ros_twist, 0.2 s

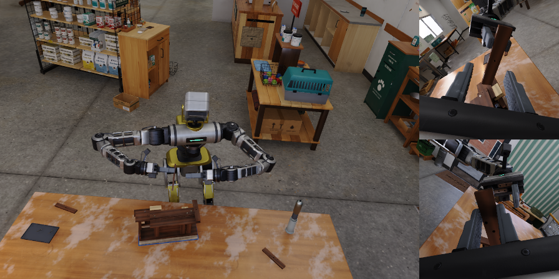R 344 -166 324, 21 98 -5, 68 -11 73, 23. L 392 -92 322, -24 -96 -13, -66 26 -71, 46. Base. Camera 1472 -316 1346, -78 23 -58, 22 97 8

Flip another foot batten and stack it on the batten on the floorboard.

right_twist: {linear: {x: 0.039, y: 0.054, z: 0.052}, angular: {x: 0.58, y: -0.05, z: -0.03}}
right_gripper: {position: 0.000}
left_twist: {linear: {x: 0.000, y: 0.000, z: 0.000}, angular: {x: 0.00, y: 0.00, z: 0.00}}
left_gripper: {position: 0.046}
cmd_vel: {linear: {x: 0.000, y: 0.000}, angular: {z: 0.00}}
